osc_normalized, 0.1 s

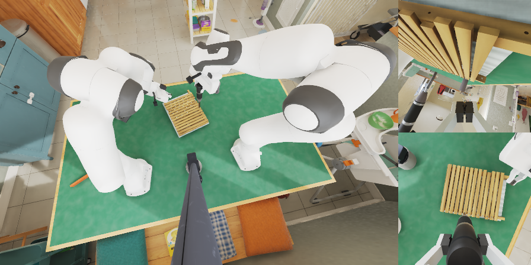R 398 -118 274, -16 36 -92, 91 42 0, 36. L 505 74 114, -8 -77 -63, 91 20 -36, 3. Camera -105 -12 887, 35 -7 -93, -21 -98 0

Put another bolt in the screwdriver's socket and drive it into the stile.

[0.015, -0.006, 0.077, 0.000, 0.000, 0.000, 1.00, 0.003, -0.144, 0.020, -0.076, -0.068, -0.029, 0.87]
